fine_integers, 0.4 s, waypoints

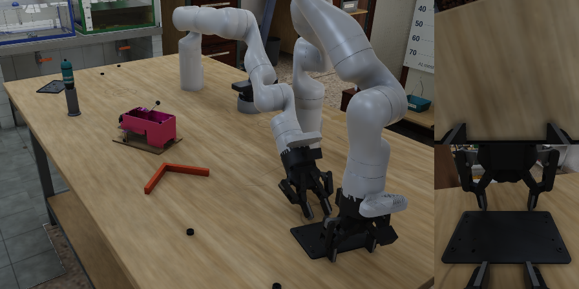R 279 596 23, 22 79 -57, 96 -27 0, 39. L 319 731 13, 1 1 -100, 96 -28 1, 83. Camera 906 1118 586, -50 -74 -46, -83 56 0
27943,59640,2259,-18990,-14369,-9869,3853,31878,73065,1328,-25084,-18908,-153,8267

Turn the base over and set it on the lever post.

27960,59622,2183,-19003,-14378,-9861,3854,31496,72146,1130,-25090,-18951,-54,8240
